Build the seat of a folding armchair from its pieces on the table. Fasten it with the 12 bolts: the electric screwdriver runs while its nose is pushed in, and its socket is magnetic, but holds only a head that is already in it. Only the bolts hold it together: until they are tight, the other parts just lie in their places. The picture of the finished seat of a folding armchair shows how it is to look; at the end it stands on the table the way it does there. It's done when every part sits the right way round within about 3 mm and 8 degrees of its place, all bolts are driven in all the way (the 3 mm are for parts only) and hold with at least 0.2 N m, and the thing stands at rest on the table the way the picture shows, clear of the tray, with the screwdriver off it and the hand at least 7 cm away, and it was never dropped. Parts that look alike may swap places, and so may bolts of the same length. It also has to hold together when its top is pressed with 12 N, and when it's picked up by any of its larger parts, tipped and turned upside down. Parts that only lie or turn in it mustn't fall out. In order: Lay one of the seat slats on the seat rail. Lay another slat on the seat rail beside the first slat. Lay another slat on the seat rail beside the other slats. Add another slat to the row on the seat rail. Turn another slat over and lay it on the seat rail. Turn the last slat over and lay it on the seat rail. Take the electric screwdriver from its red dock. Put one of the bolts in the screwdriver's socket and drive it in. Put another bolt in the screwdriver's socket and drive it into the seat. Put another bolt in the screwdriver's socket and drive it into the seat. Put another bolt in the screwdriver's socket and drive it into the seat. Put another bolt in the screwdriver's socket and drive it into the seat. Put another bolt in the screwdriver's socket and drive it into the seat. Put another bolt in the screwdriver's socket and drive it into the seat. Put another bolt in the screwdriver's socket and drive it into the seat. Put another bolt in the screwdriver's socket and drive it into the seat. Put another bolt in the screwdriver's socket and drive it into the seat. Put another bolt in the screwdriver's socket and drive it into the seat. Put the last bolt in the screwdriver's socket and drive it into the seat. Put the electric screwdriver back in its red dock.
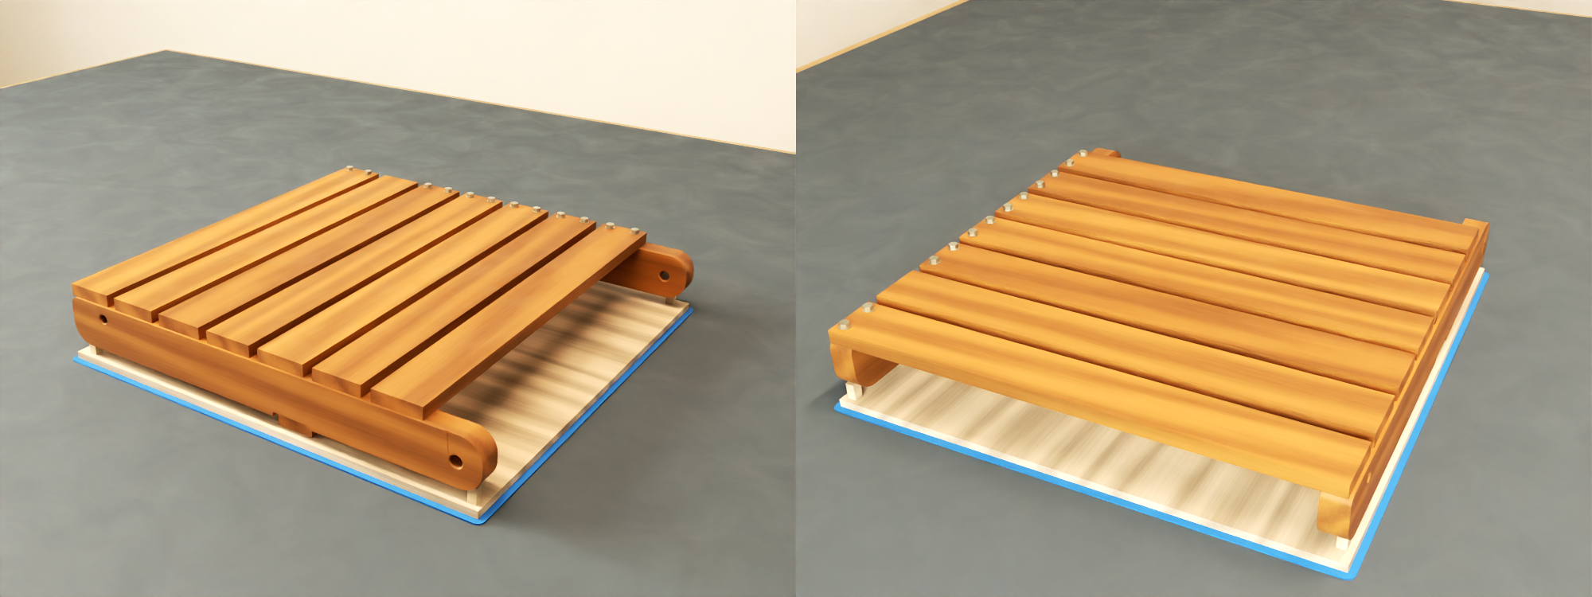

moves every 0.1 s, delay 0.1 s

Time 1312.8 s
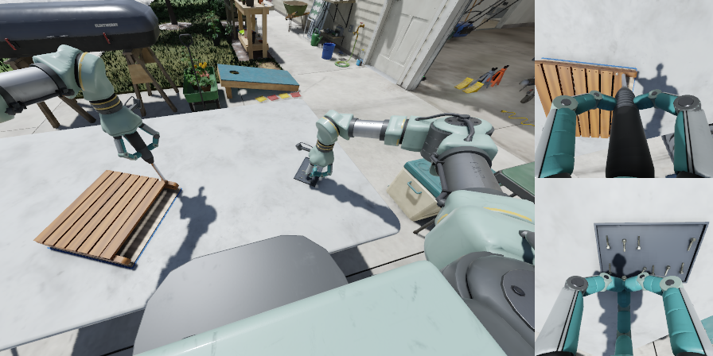C551 R550640371500600501585500553000t500493633i507504633m494504631e600560325 L400595356502600500590498543027t500523632i517491632m481489632e387531287 E485550

hold
hold
hold
hold
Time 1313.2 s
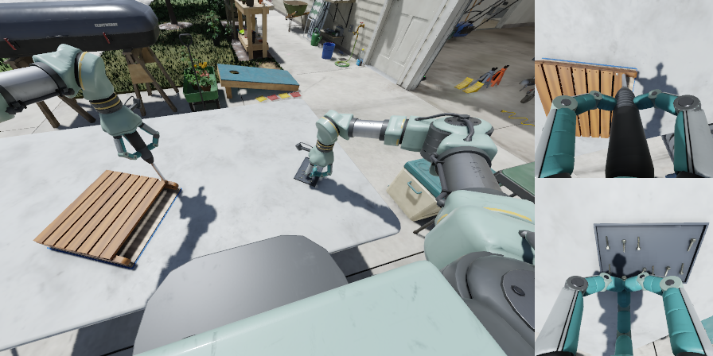C551 R550640371500600501585500553000t500493633i507504633m494504631e600560325 L400595356502600500590498543027t500523632i517490632m481489632e387531287 E485550

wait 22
L500499498t500486492i484509488m517510488
L500501498t500494496i492505495m508505495
L500504498t500501500i500500501m501500500
L500507498i500500501m501500500
L500509498t500499500i499500500m501500500
